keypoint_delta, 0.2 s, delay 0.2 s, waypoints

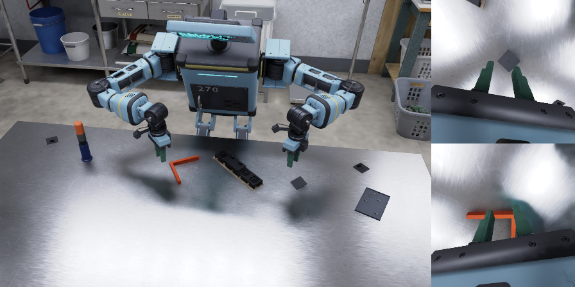R -226 1045 1260, 0 100 -1, -54 1 84, 34. L 302 1007 1183, 0 100 0, 64 0 77, 34. Base. Camera 1133, 0 61 79, 100 0 0

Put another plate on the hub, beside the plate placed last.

R430500559489500492511500512 L590510530503500497497500503 B500500500
